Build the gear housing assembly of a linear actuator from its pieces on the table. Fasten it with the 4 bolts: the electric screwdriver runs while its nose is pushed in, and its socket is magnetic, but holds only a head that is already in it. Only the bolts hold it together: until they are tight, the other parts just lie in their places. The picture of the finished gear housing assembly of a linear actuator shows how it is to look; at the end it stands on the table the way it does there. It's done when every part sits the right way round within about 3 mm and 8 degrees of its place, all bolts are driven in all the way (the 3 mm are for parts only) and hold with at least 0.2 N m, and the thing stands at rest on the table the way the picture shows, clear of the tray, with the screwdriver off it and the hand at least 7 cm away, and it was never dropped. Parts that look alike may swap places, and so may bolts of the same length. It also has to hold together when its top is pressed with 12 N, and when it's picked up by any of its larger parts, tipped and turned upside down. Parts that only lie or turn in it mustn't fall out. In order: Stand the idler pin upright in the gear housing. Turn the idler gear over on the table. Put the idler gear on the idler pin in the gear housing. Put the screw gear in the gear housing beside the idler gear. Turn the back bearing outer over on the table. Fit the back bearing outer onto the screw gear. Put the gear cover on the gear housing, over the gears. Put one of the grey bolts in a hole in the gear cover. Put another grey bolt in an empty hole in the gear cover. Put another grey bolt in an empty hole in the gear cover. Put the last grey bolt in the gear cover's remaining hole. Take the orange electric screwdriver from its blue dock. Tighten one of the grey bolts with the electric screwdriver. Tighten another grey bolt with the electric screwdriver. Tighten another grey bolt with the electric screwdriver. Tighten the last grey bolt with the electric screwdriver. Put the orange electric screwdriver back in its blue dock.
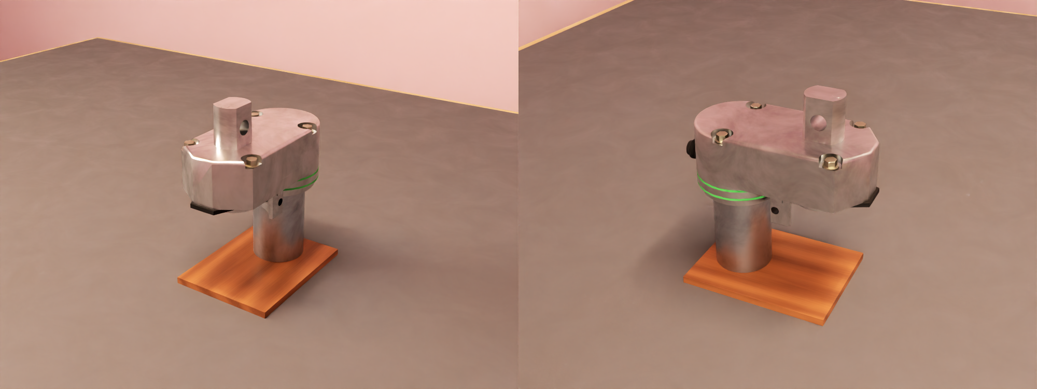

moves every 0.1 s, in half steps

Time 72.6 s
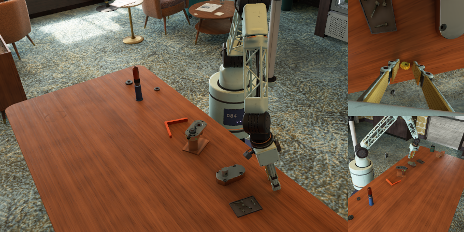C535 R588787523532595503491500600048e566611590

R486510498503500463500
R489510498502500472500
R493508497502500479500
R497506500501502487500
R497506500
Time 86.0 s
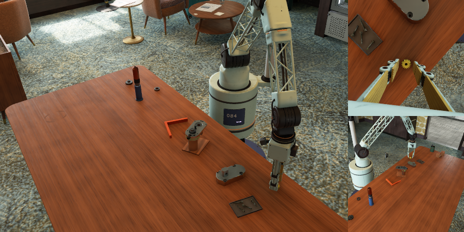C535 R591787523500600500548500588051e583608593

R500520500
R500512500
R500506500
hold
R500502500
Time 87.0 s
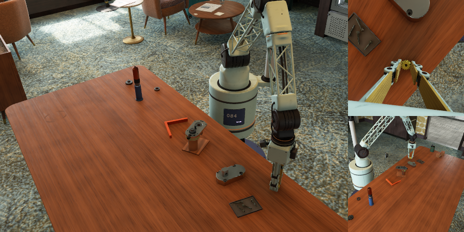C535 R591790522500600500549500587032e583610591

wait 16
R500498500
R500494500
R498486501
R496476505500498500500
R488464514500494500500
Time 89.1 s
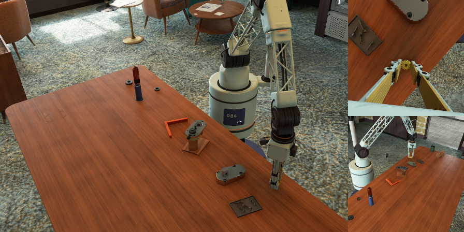C535 R591786523500600500548500588032e583608593

R477450523500488500500
R463442534500480500500
R451436545502474499500
R441440552503470500500
R437442557504468502500
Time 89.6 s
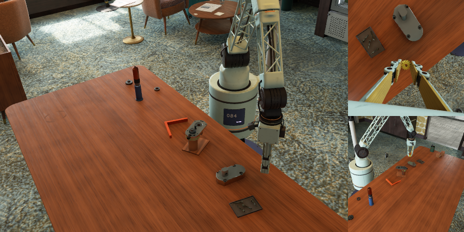C535 R579771534500600498528502596032e575596607

R434450559504464502500
R430460564504464502500
R429468566504462502500
R428472564504462502500
R426474562504462502500
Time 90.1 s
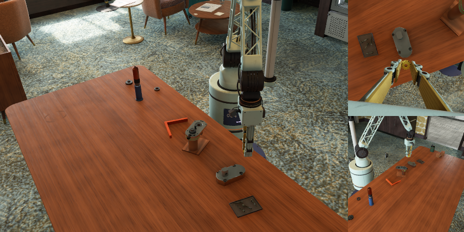C535 R561761550501600498495502600032e565585623

R429476563504462502500
R429476566504462502500
R429476566503462505500
R428476564502462503500
R426478562502462503500
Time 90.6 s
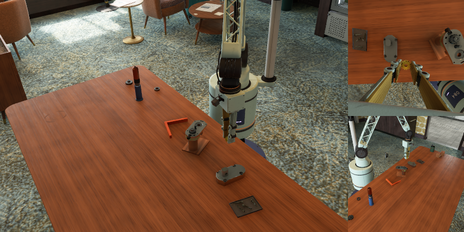C535 R543755567501600498461502592032e557578637

R425478563504462502500
R428480564505462504500
R427482567503462505500
R427490567503462505500
R427498567503462505500
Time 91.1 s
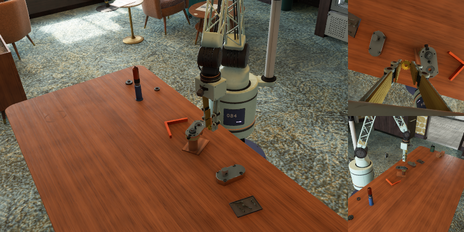C535 R524751584501600498432502573032e549573651

R428508564503462505500
R433516560503466505500
R441522555502470503500
R453520544502476503500
R466518532503482505500
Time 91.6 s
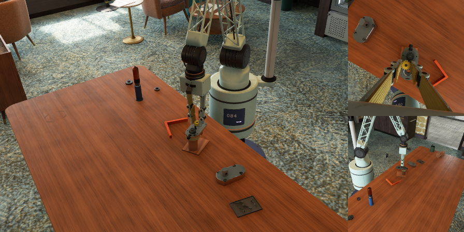C535 R509755598501600498415502552032e541572656

R480512517505488504500
hold
R498502501
hold
hold
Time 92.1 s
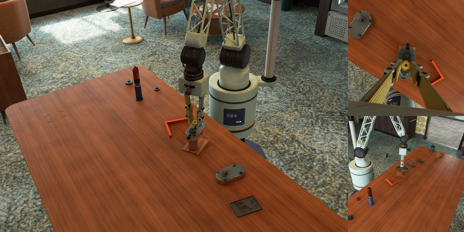C535 R507756599500600500413500549032e540573655

hold
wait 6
R500502500
R502502499498500501500
R502502499
R503502500
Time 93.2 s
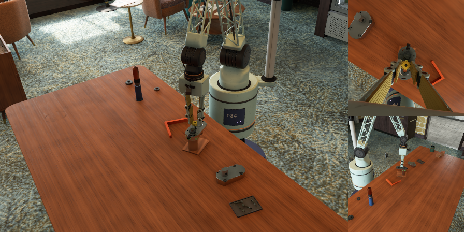C535 R508756599499600499413500549032e540573655

R500506500
R500506500
R500506500
R501504502
R500506500
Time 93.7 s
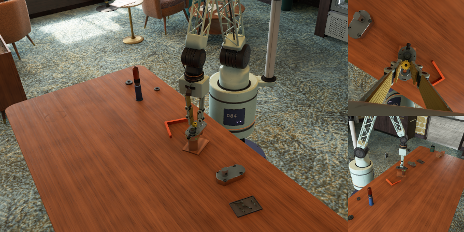C535 R508758599499600500413500549032e539573654

R500506500
R500506500
R501504502
R500504500
R500504500
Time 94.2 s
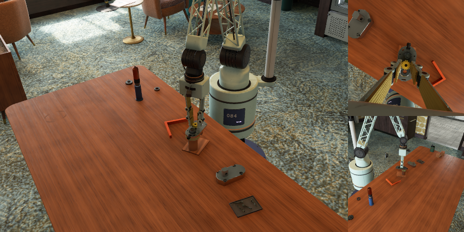C535 R508759599499600499413500549032e539574653

R500504500
hold
R498502501
R498502501
R500504500
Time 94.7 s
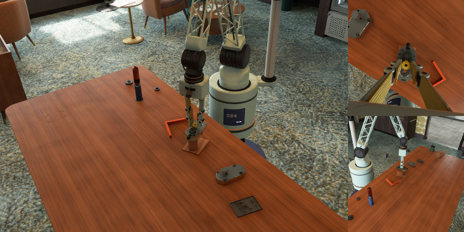C535 R508760599499600499413500549032e538574652

hold
hold
hold
R500502500
hold
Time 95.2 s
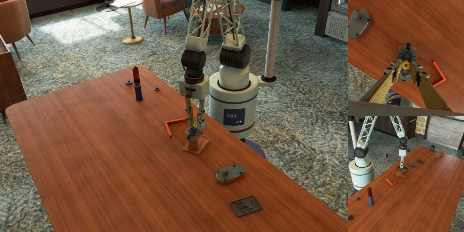C535 R508760599499600500413500549032e538574652

R500502500
R500502500
hold
R500502500
R500502500
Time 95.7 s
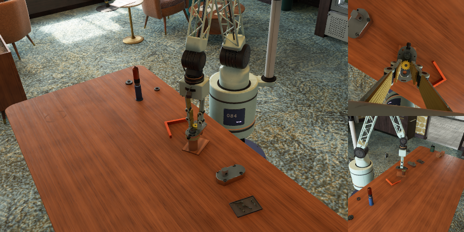C535 R508761599499600500413500549032e538575651

hold
R499502498
hold
R500504500
R500504500
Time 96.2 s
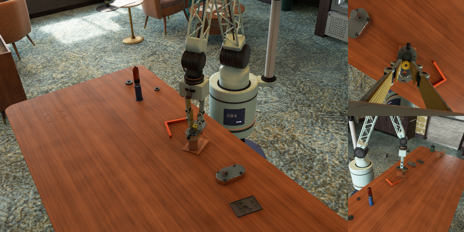C535 R508761599499600500413500549032e537575651

R500506500
R500504500
R500506500
R500506500
R500506500
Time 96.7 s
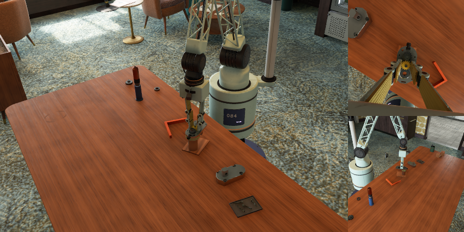C535 R508763599499600500413500549032e537575649

R500504500
R500506500
hold
R500500500
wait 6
R500500500500500500515
hold
hold
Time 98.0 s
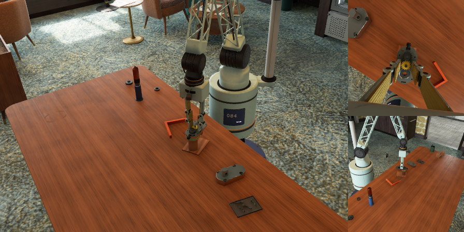C535 R508763599499600500413500549045e537576649

hold
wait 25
R500496500
R500488500
R494478499
R486470498500502500505
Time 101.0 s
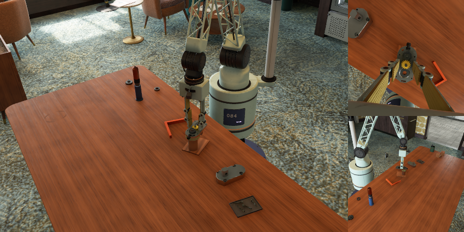C535 R507761599499600499413500549048e538575651

R467462499502508499500
R448458500502512499504
R426458499500516500500
R410464498500518500500
R399474496501520502500
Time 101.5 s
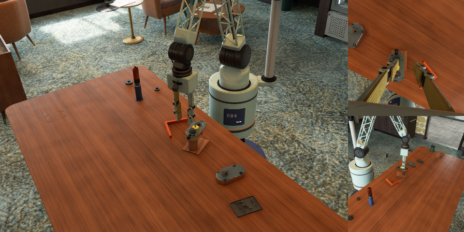C535 R493750599500600499419501558053e534573658

R393484495501520502500
R392492496501518502500
R389498503502518503505
R392504511501518504500
R396506523501518504507
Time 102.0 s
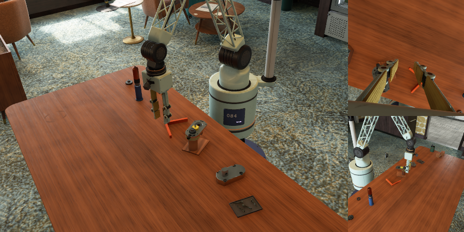C535 R468748599502600500428502570056e520577657

R398506536501518504500
R400506546502520506500
R409508558502520506500
R416510565501518504504
R425510578501518504500
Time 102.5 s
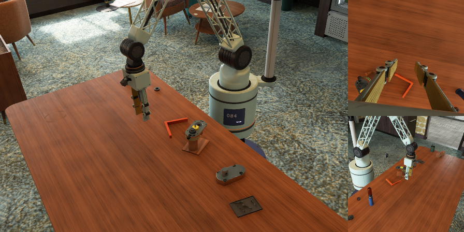C535 R441750612502600499442502582062e506581661

R431508586502518503500
R439508590503520505500
R440510592503520505503
R445508596502518503500
R448508599502518503500
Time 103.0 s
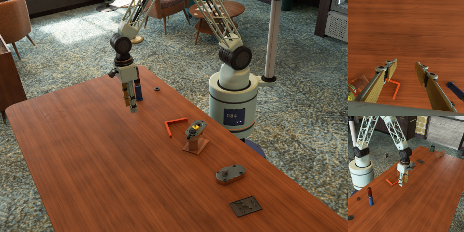C535 R425752635501600498457502590066e498582672

R452510601504520502500
R454510601504520502504
R457510602504518502500
R461510604504518502500
R465510606504520502500
